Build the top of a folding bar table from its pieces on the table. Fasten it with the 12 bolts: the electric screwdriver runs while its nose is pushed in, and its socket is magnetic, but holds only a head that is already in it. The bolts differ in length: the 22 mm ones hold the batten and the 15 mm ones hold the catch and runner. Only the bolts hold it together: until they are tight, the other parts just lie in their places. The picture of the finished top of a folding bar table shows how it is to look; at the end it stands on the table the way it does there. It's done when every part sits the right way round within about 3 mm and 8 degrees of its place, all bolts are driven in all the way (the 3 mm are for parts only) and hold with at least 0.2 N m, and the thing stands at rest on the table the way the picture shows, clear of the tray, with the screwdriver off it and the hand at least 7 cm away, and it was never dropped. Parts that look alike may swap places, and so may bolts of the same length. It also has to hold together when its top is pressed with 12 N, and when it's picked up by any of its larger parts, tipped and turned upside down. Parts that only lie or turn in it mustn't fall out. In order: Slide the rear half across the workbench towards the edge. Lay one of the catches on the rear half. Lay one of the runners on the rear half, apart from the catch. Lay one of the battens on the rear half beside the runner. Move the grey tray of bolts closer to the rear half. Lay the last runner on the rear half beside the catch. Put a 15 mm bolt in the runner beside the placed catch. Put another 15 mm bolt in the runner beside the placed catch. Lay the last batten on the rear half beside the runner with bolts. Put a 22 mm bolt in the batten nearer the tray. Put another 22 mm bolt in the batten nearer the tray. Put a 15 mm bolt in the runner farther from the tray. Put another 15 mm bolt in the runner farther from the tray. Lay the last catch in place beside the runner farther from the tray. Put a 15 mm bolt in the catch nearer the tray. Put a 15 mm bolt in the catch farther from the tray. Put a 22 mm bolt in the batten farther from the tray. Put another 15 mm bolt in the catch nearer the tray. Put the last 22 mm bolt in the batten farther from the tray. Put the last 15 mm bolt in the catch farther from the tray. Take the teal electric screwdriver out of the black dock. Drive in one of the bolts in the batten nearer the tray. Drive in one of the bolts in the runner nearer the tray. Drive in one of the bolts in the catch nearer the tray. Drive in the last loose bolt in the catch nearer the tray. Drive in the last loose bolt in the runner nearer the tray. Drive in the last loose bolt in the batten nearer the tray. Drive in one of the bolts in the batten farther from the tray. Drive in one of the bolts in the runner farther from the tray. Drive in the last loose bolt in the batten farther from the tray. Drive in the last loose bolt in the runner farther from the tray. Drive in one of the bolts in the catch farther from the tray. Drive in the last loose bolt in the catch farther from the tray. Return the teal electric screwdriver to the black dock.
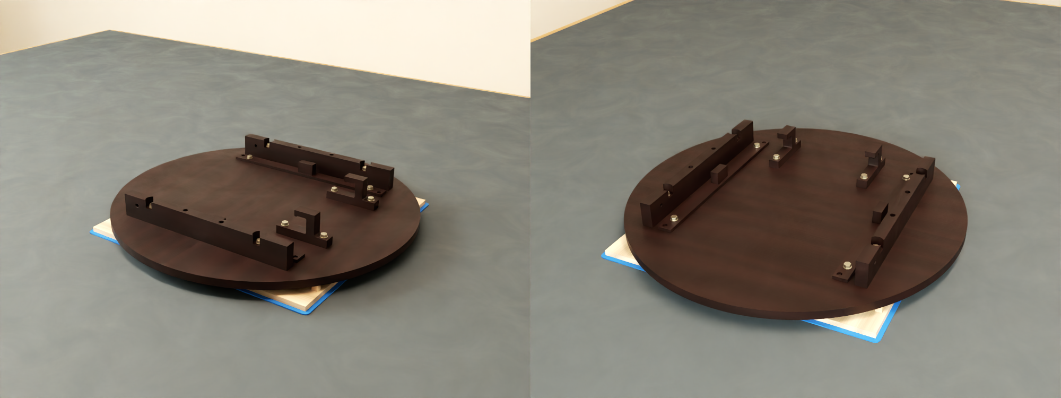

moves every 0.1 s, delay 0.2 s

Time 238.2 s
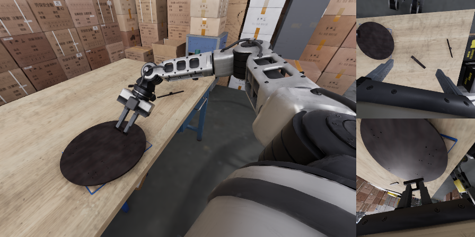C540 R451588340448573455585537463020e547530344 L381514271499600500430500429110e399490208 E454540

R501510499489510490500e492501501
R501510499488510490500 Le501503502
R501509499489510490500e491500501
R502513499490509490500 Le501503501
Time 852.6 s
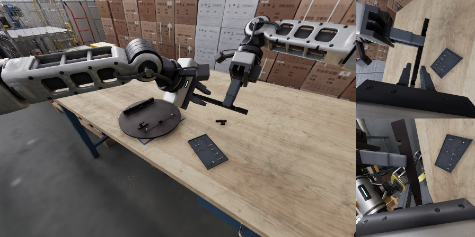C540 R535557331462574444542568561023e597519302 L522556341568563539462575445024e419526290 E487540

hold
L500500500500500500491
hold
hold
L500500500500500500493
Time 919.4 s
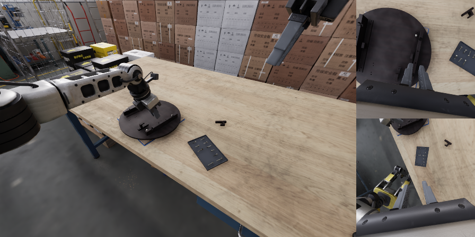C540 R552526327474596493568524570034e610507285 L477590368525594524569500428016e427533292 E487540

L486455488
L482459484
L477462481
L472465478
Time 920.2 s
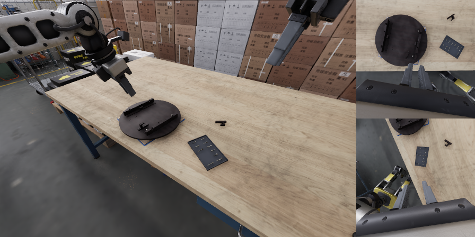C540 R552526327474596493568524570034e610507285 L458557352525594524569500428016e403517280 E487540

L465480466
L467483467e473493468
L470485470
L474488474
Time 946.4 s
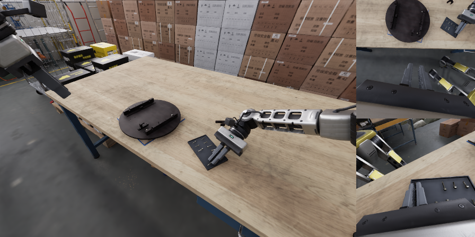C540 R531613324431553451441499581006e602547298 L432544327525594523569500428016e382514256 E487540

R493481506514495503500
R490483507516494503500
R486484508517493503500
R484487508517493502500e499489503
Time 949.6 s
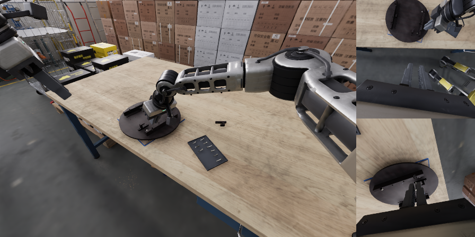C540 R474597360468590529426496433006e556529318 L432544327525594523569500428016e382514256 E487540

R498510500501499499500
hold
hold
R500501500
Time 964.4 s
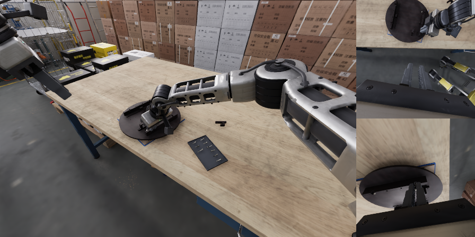C540 R473606361470590531429501430006e553534318 L432544327525594523569500428016e382514256 E487540

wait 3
R500501501
R500502501
R500502500
R501502500
hold
hold
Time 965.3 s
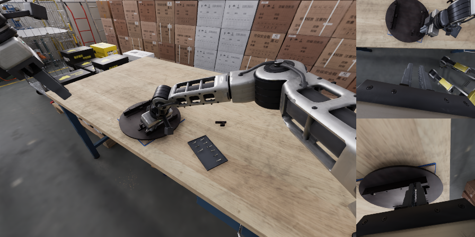C540 R473607361470590531429500430006e553534318 L432544327525594523569500428016e382514256 E487540

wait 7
R500500501500500500514
R500500501500500500505
hold
hold
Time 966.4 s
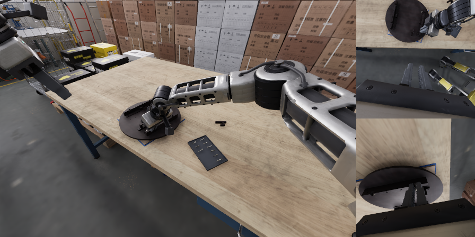C540 R473607362470590531429500430020e553534318 L432544327525594523569500428016e382514256 E487540

hold
hold
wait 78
R500498499
R500496499
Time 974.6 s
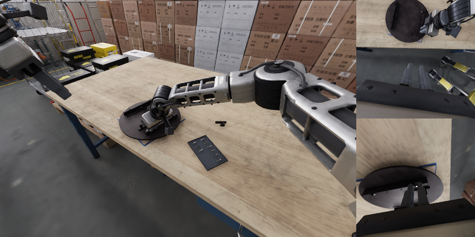C540 R473607362470590531429500430011e553534318 L432544327525594523569500428016e382514256 E487540

R501491499e501491500
R501487498 Le501501501
R501483498500501500500e503488500
R503483498500503499500 Le501504501
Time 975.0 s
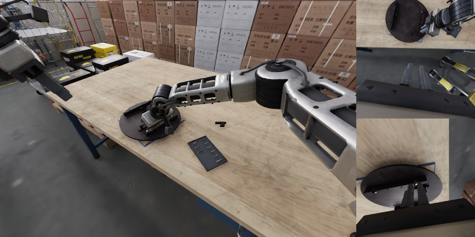C540 R473605361469590531429500430011e554533318 L432546327525594524569500428016e381515256 E487540

R506480499500507498500
R510485497498511497500
R513486498498515497500
R516492497499517496500
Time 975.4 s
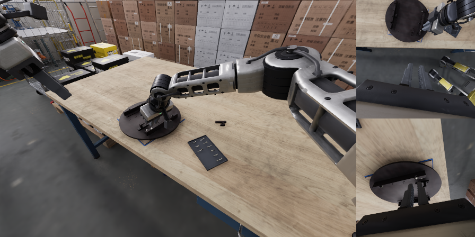C540 R476596360475591533422502437011e555526318 L432544327525594523569500428016e382515256 E487540

R519495497499517496500e500487498
R521497495499517496500
R521498495500518496500
R520499494501518496500
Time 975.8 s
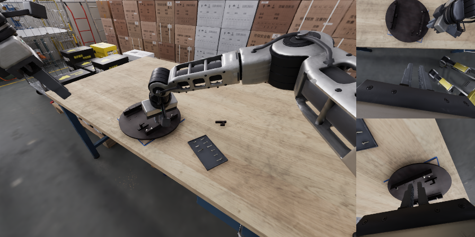C540 R484592358489593536409505459011e556520317 L432544327525594523569500428016e382514256 E487540

R519500494501517496500
R520500495502517496500
R520500494503518496500
R520500494503518497500
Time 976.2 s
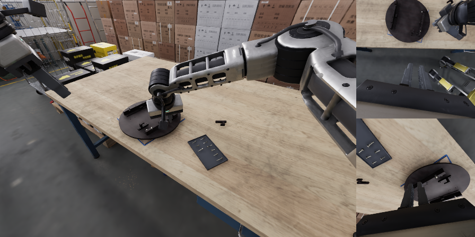C540 R493592356504592539402511484011e556517317 L432543327525594524569500428016e382514256 E487540

R520501494503517497500
R521500494504517497500
R520500494505517496500
R519501495505517496500
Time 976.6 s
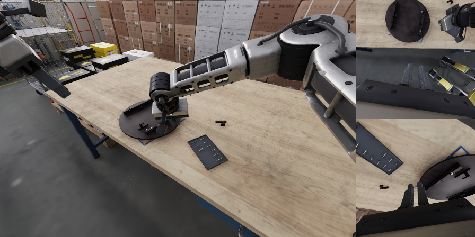C540 R501592353519589541402516511011e556516316 L432543327525594523569500428016e382514256 E487540

R518502495505517497500
R520502495506517497500
R520502494507516497500
R520502494507516497500
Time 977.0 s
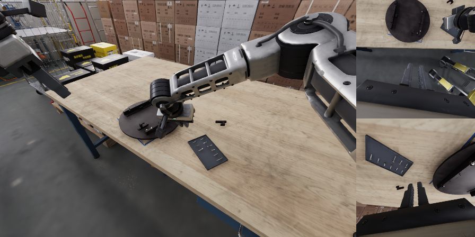C540 R510593351534585541409519537011e555516316 L432543327525594523569500428016e382514256 E487540

R520502494508516497500
R519503493508516497500
R518503493509515497500
R519504494509515496500
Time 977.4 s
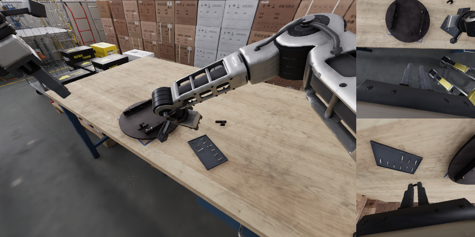C540 R518594348548578540422517560011e555516316 L432543327525594523569500428016e382514256 E487540

R519505494510515496500
R519506494510514497500
R517507494510513497500
R516509494511513497500
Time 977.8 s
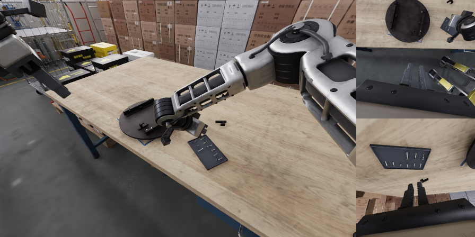C540 R527596345560569539438510578011e554519317 L432543327525594523569500428016e382514256 E487540

R511511495510511497500
R507513497507508498500
R504512499504505499500
R502510500
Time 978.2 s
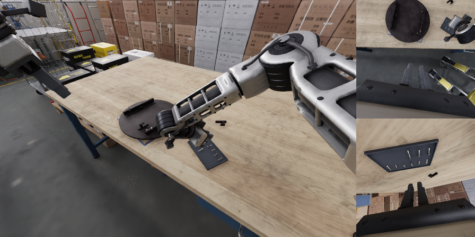C540 R532600343570561538452501588011e551524318 L432543327525594523569500428016e382514256 E487540

R501506500
hold
hold
hold
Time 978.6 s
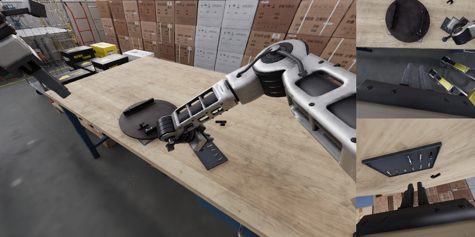C540 R532603343570561537453500588011e551526318 L432543327525594523569500428016e382514256 E487540

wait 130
R500503501
R501507501
R501513501
R500517501
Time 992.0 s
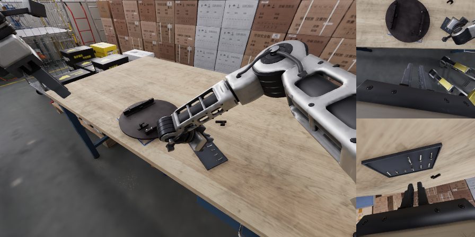C540 R533605343570561537453500588011e550527318 L432543327525594523569500428016e382514256 E487540

R500518501
R500516500
R500512500
R500509500
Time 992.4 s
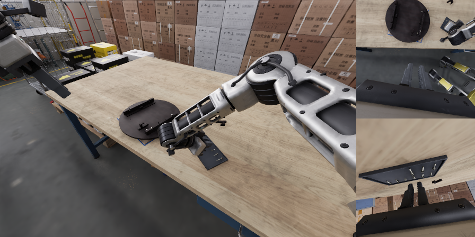C540 R533612343570560537453500588011e549532318 L432543327525594523569500428016e382514256 E487540

R501506501
R501504501
R501502500
hold
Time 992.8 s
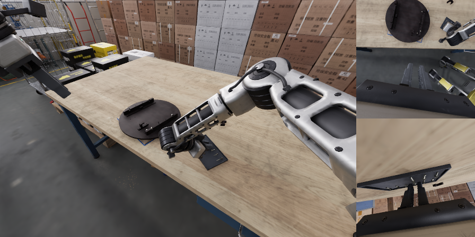C540 R533615344570561537453500588011e548534318 L432543327525594523569500428016e382514256 E487540

R500501500500500500489
hold
hold
hold
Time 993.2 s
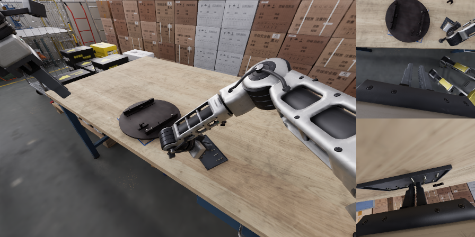C540 R533615344571560537453500588006e548534318 L432543327525594524569500428016e382514256 E487540

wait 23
R500500500
R499496500
R499491500500501501500
R499485501502502504500
R498483503504502507500
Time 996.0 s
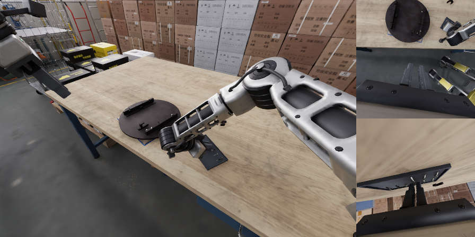C540 R533613344570561537454500589006e549532318 L432543327525594523569500428016e382514256 E487540

R496483504506503511500
R495484505507505514500
R494484507508505515500e518483498
R492485509508505516500
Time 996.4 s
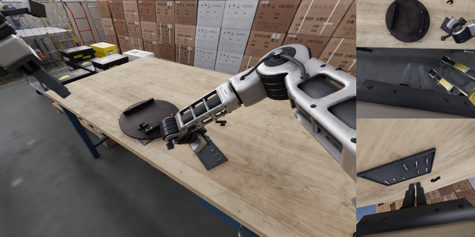C540 R531606345562568539459485590006e555526318 L432543327525594523569500428016e382514256 E487540

R490487511507506516500
R489489513506507516500
R489491513505507516500
R488491514505506517500
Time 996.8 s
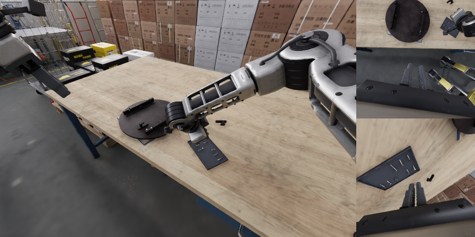C540 R527600350549577542473467591006e562521317 L432543327525594524569500428016e382514256 E487540

R487492515505507517500
R486493515505507517500
R485495514504507516500
R486495514503507516500
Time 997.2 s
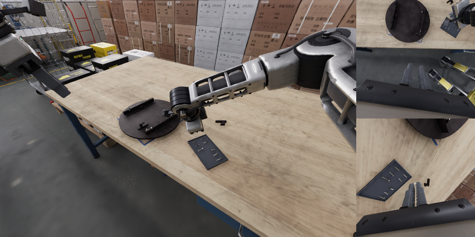C540 R522596356533584544493456589006e568521316 L432543327525594524569500428016e382514256 E487540

R486495515502508517500
R487495514501508517500
R487496513501508517500
R486496514501508517500
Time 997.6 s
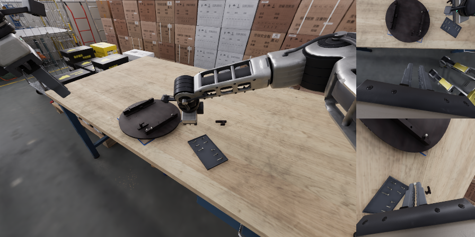C540 R516594362517588544515454587006e571522315 L432543327525594523569500428016e382514256 E487540

R486496515500508516500
R486497515499508516500
R485497515499508517500
R485498515499509517500
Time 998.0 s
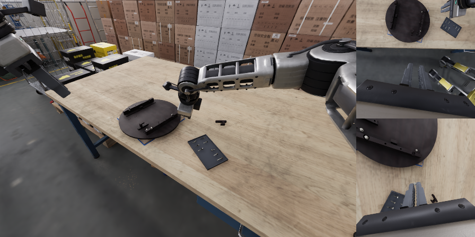C540 R510592369500590543536460584006e573525315 L432543327525594523569500428016e382514256 E487540

R485499515498509516500e499506501
R485500514497508516500
R486502513496508516500
R487507512496508516500
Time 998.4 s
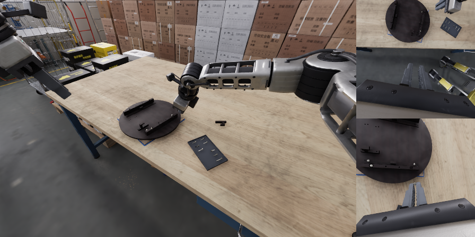C540 R503593375483589541555474579006e573531316 L432545327525594524569500428016e382515256 E487540

R488509511496508516500
R490511509496507514500
R493514507496505510500
R495515505498503507500
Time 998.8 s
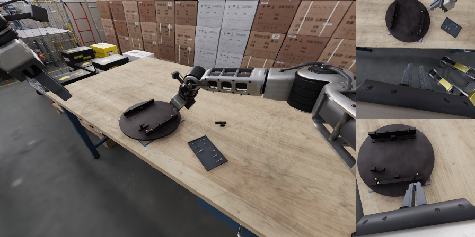C540 R498597380468586539568493573006e572537316 L432545327525594523569500428016e382515256 E487540

R497513502
R499509500
R500504500500500500500
hold
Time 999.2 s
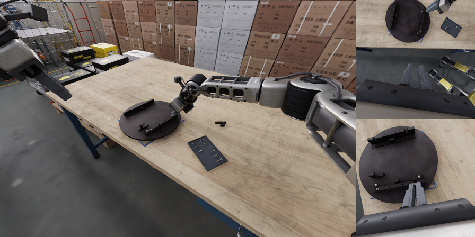C540 R497602381463585538571499571006e571541315 L432545327525594523569500428016e382515256 E487540

hold
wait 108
R498501501
R497501502
R496502502
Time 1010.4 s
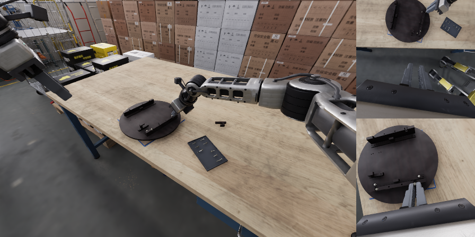C540 R497603381463585538571499571006e571541316 L432545327525594523569500428016e382515256 E487540

R496503503
R497505502
R499505501
R500505501
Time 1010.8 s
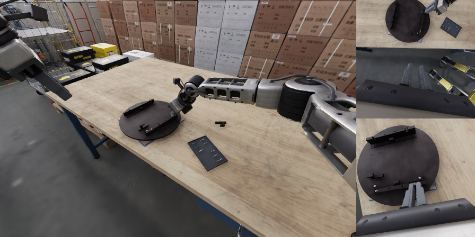C540 R495604383463585538571499571006e569542316 L432545327525594523569500428016e382515256 E487540

R500504501
hold
hold
hold
